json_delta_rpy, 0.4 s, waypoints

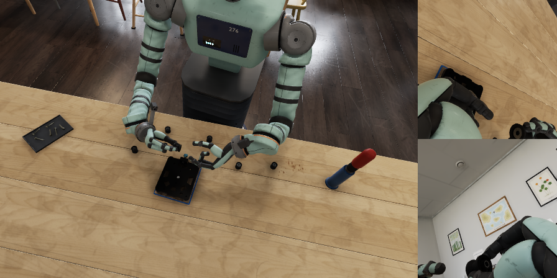R 528 -5 960, 0 100 -1, 82 0 57, 4, tips 13 28 104, 13 53 105, 5 38 53. L 522 50 957, -1 -100 0, -57 1 82, 21, tips 13 -16 105, 13 -63 106, 5 -36 62. Base. Camera 846 158 1554, -53 -12 -84, -32 94 7

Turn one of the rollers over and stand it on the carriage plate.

{"right": {"position": {"x": 0.0, "y": -0.1, "z": 0.1}, "grip": 0.00, "thumb": {"thumb_x": 0.7, "thumb_y": 6.9, "thumb_z": -2.0}, "index": {"index_x": 0.9, "index_y": -6.9, "index_z": -1.5}, "middle": {"middle_x": 0.0, "middle_y": -0.2, "middle_z": 0.3}}, "left": {"position": {"x": 6.7, "y": -43.3, "z": 2.2}, "rotation": {"roll": -0.3, "pitch": 0.3, "yaw": 3.3}, "thumb": {"thumb_x": 0.1, "thumb_y": 0.0, "thumb_z": 0.0}, "index": {"index_x": -0.1, "index_y": -0.2, "index_z": 0.0}, "middle": {"middle_x": 0.0, "middle_y": -0.1, "middle_z": 0.4}}, "base": {"forward": 0.0, "left": -0.2, "turn_left": 0.0}}
